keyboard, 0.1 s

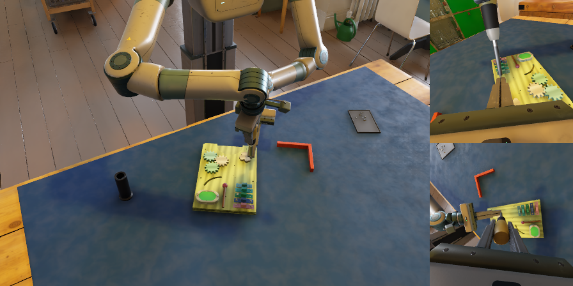R 110 730 795, 8 93 35, -42 34 -84, 34. L 126 890 868, -17 57 -80, -98 0 21, 2. Base. Camera 1736, 0 69 72, 100 0 0

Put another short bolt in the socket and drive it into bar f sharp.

R> r1 e4 j1 x34 L> x2
